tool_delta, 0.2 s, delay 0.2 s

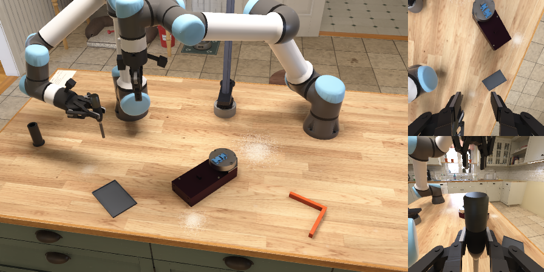R -388 791 1099, 92 19 -35, -35 0 -94, 30. L -215 662 1036, -3 100 0, 10 1 -99, 52. Camera 1025, -1 64 77, 100 1 0

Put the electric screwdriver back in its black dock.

R487503414475501505470 L500500500500500500500
